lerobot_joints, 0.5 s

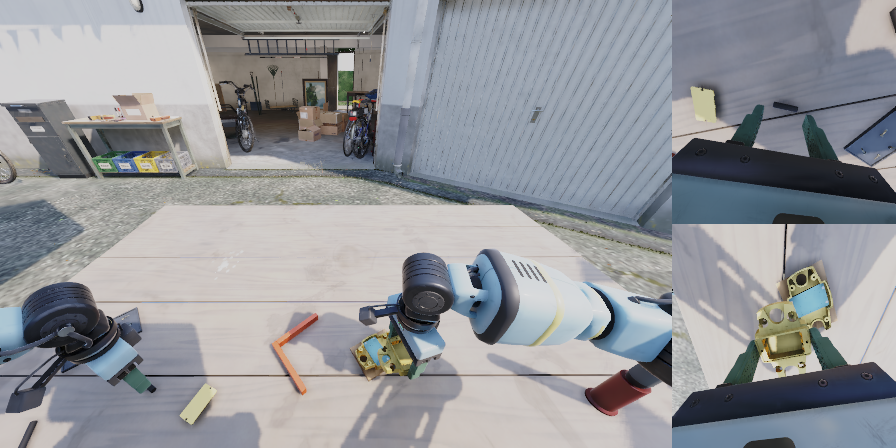R joints 102 37 -86 114 77 -91 -30, 438 -138 90, 0 0 -100, 96 28 0, 68. L joints 105 78 -95 116 -100 76 -166, 405 406 62, -1 0 -100, 43 90 0, 55. Torso joints 401. Base. Camera 205 0 564, 83 0 -56, 0 -100 0
{"right_j1.pos": 102.4, "right_j2.pos": 37.2, "right_j3.pos": -85.6, "right_j4.pos": 114.3, "right_j5.pos": 77.4, "right_j6.pos": -90.8, "right_j7.pos": -29.7, "right_grip.pos": 62, "left_j1.pos": 104.9, "left_j2.pos": 78.2, "left_j3.pos": -94.8, "left_j4.pos": 116.4, "left_j5.pos": -99.8, "left_j6.pos": 76.1, "left_j7.pos": -165.9, "left_grip.pos": 50, "t1.pos": 400.8, "forward.pos": 0.0, "left.pos": 0.0, "turn_left.pos": 0.0}

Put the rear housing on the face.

{"right_j1.pos": 100.7, "right_j2.pos": 33.0, "right_j3.pos": -87.7, "right_j4.pos": 110.3, "right_j5.pos": 74.6, "right_j6.pos": -88.4, "right_j7.pos": -40.9, "right_grip.pos": 45, "left_j1.pos": 104.8, "left_j2.pos": 78.2, "left_j3.pos": -94.9, "left_j4.pos": 116.4, "left_j5.pos": -99.8, "left_j6.pos": 76.0, "left_j7.pos": -165.9, "left_grip.pos": 50, "t1.pos": 400.8, "forward.pos": 0.0, "left.pos": 0.1, "turn_left.pos": 0.0}
